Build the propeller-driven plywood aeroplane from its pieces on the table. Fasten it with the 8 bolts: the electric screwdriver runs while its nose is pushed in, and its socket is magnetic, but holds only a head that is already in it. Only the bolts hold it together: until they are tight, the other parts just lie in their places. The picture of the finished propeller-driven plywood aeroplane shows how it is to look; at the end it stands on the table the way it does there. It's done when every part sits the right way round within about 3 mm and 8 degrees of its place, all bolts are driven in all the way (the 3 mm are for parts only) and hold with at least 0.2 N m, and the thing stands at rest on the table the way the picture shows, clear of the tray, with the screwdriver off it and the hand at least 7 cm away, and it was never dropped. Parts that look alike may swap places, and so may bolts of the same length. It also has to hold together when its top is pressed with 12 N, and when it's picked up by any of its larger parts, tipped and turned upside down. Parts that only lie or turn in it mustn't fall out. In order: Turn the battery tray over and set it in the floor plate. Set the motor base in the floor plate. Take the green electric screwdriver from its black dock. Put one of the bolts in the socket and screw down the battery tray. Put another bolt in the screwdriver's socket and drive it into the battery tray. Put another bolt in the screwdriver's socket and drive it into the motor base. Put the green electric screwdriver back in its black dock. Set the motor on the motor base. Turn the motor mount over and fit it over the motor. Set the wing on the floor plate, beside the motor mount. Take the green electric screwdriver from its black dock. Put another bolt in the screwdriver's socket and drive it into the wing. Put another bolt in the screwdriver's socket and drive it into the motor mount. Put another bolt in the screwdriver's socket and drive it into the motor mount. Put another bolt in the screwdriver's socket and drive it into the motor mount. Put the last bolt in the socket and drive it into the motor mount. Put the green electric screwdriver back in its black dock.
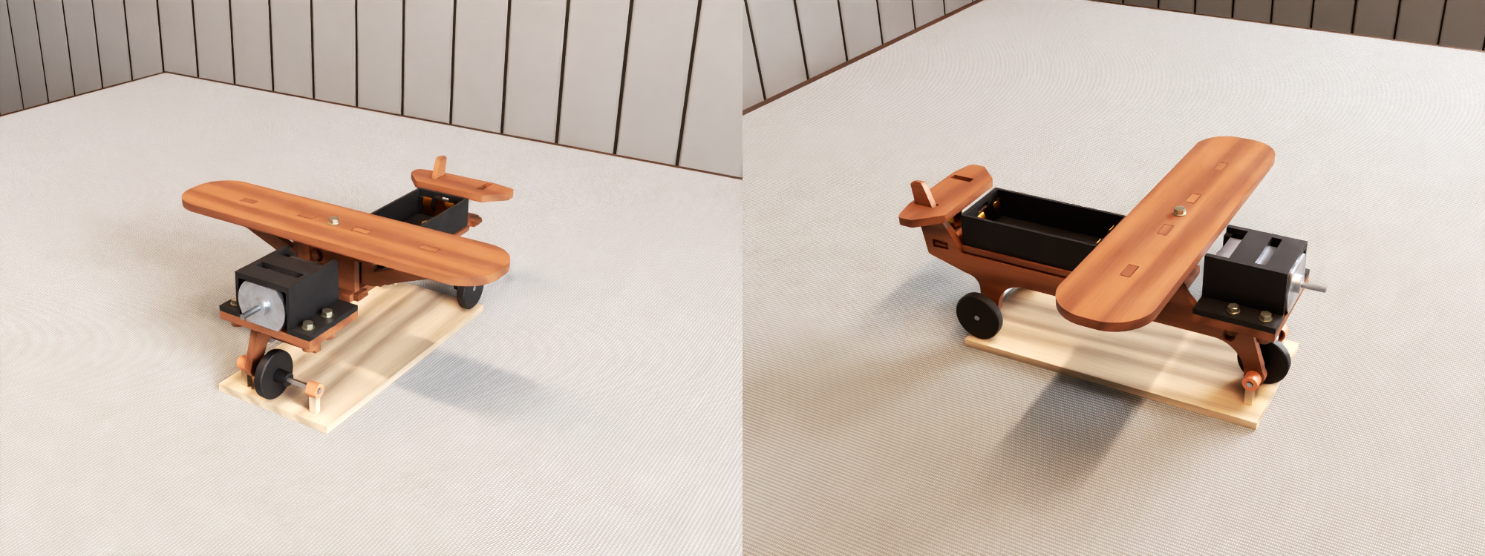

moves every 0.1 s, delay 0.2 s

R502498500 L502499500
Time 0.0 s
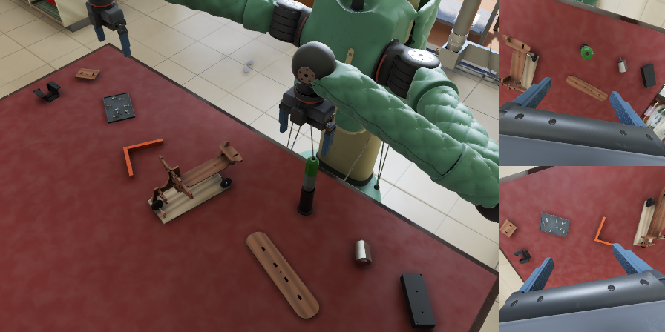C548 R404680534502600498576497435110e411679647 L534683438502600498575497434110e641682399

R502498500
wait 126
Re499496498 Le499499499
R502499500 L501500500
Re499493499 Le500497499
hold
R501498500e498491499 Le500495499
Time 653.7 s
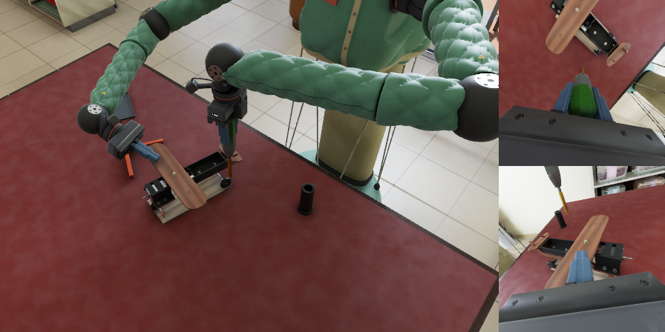C548 R439726464583534457455499411000e421702611 L493691449501600501547499588033e606621401

R489488506 L544501499
R487488507 L544500501
R484489509 L545499501
R481491510 L546498499
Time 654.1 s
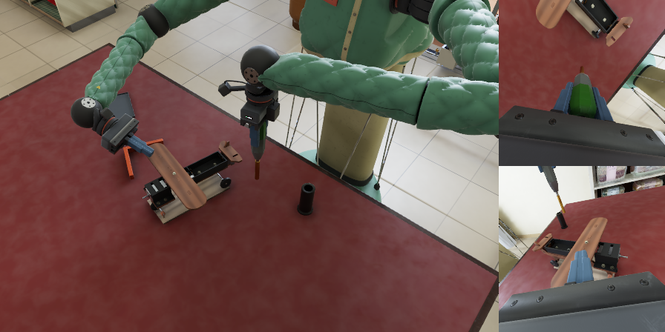C548 R434722467583534457455499411000e420700613 L512692448501600500546499589033e624621399

R481491510 L545498497501499499500e541503502
R481490510e496494496 L543498496
R480490511 L539500497500499500500
R479489511 L535504499
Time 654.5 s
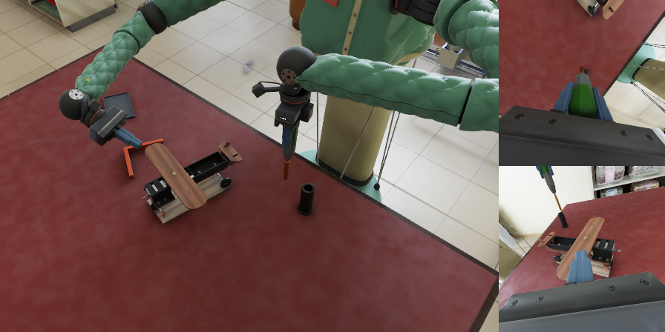C548 R426718471583534457454499411000e418698615 L531692448501600501545498589033e643622399

R479491511 L528512500
R479490510 L518517500
R480491511 L509523500
R481491511 L503528500
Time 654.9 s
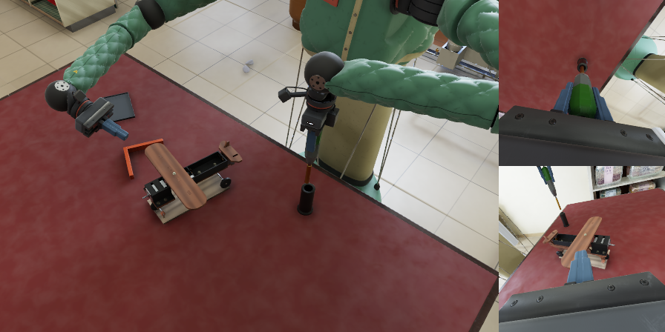C548 R416714476583534457454499411000e417694617 L545696447501600501545499589033e659625401

R484490509 L500530501e491513497
R487491507 L501529502
R490492507 L501526502
R492495507 L502524501
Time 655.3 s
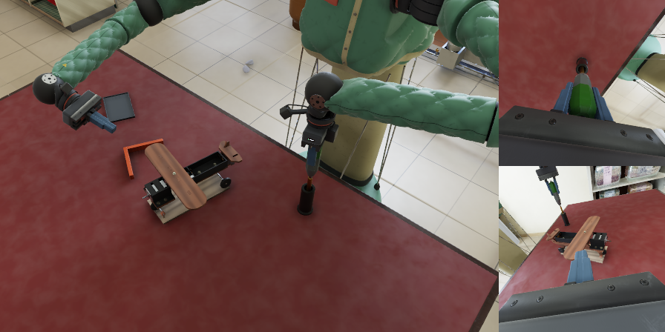C548 R408711479583534457455499411000e416691617 L545709447501600501545498589033e660631401

R494495504 L501516500
R496497502 L501509501
L501503501
hold
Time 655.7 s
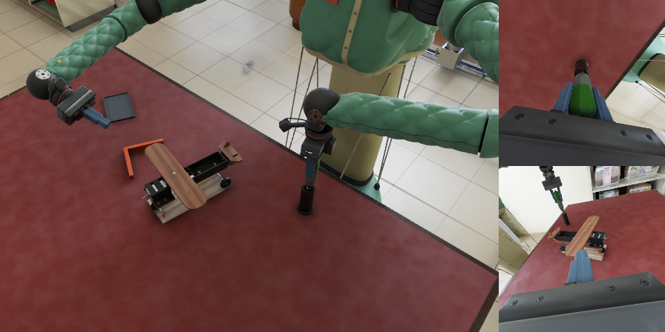C548 R404709481583534457455499411000e415689618 L546719447501600501545498589033e659636400

hold
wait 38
L501500500
L501502500
L501503500
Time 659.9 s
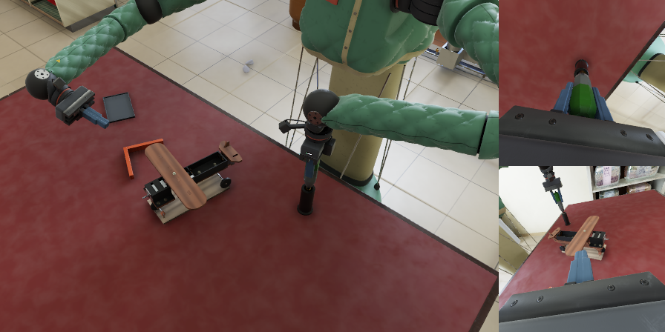C548 R403709482583534457455499411000e415689618 L546720448501600501545499589033e658637400

L501504499
L501505499
L501505500
L502504500
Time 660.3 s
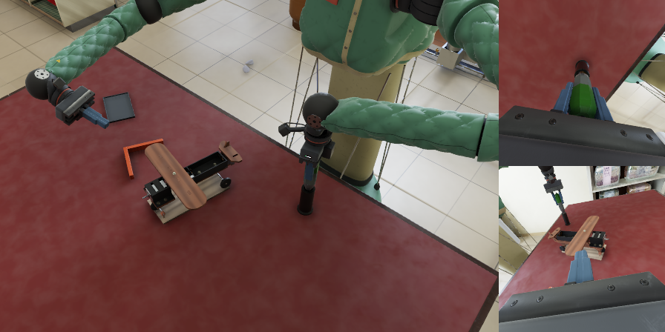C548 R403709482583534457455499411000e415689618 L546723447501600501545499589033e658638400

L502502500
L501500500
hold
hold
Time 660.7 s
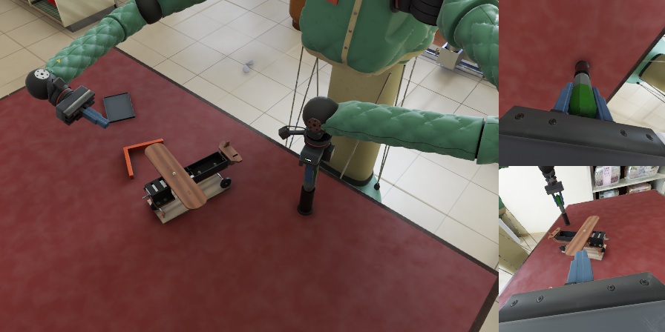C548 R403709482583534457455499411000e415689618 L546725447501600501545498589033e658639400

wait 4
L502499500500500500519
L502500500
hold
L501499500
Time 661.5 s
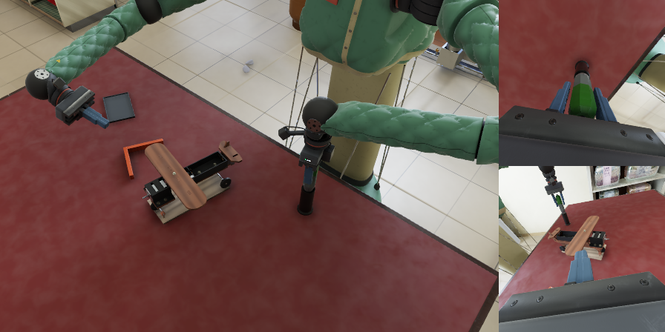C548 R403709482583534457455499411000e415689618 L546725447501600502545498589052e658640400

hold
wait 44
R501498501500500500507 L501497501
L501493500
R501498501500500500516 L500486500
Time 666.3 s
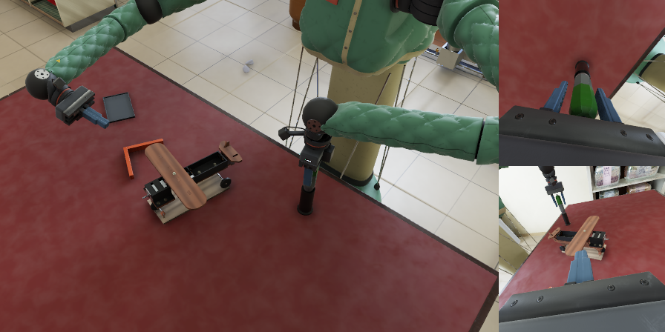C548 R403709482583534457455499411000e415689618 L546725447501600502545498589052e658640400

L500478500
R502498500500500500518 L501470500e499486500
Re501502491 L502465500
R501498500499500501512 L503464500e501485501
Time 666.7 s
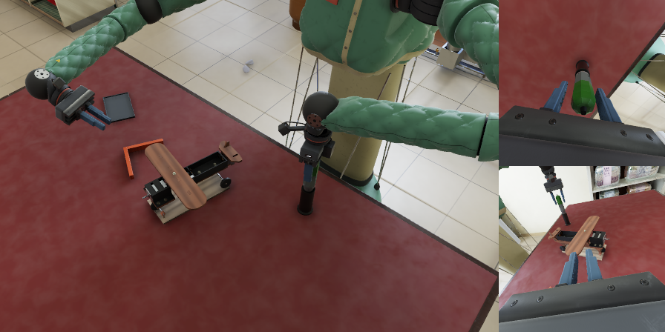C548 R403709482584534457455499411016e415689618 L545719447501600502545498589052e659637400

L504468500
R501496500500500500504 L502471500
L502482501
L501491500
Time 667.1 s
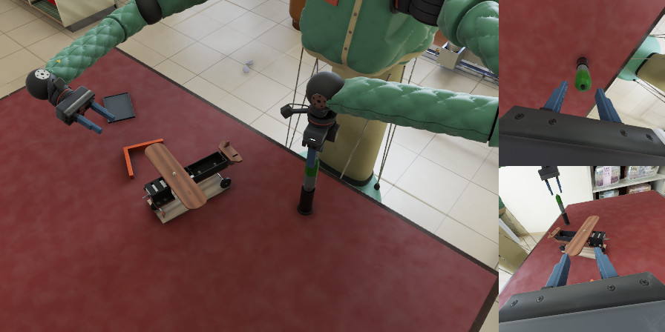C548 R403709482583534457455498411046e415690618 L546705447501600501545498589052e661631401

L501496500
hold
R501498501
R501498501
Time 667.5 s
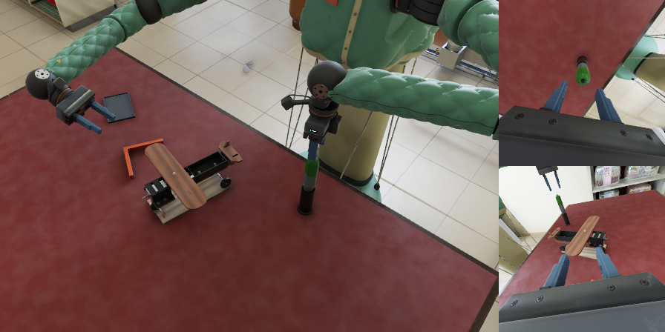C548 R404709482584534457455499411050e415690618 L546700447501600502545498589052e662629401

hold
hold
hold
hold
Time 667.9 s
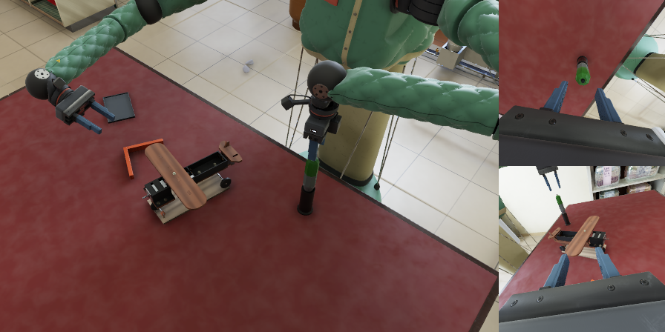C548 R403709482584534457455499411050e415689618 L546700447501600502545498589052e662629401

hold
hold
hold
hold
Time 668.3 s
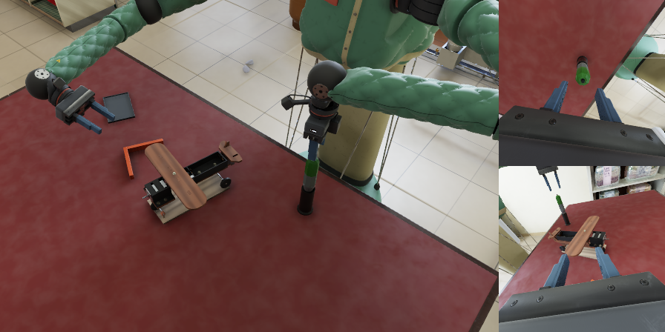C548 R403709482584534457455499411050e415689618 L546700447501600502545498589052e662629401

done
